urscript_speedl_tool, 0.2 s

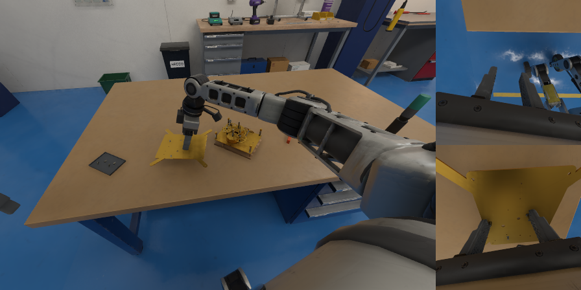R -119 414 444, -29 96 -5, 13 -2 -99, 70. L -433 311 141, 0 100 0, 100 0 -5, 40. Base. Head -25 45. Camera 510, 0 71 71, 100 0 0

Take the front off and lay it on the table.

speedl(in_tool([-0.065, 0.028, 0.106, 0.01, -0.14, -0.20]), a=5) # right
rq_move(114) # right
speedl(in_tool([0.000, 0.000, 0.000, 0.00, 0.00, 0.00]), a=5) # left
rq_move(162) # left
set_base([0.000, 0.000, 0.00])
set_head([0.00, 0.00])
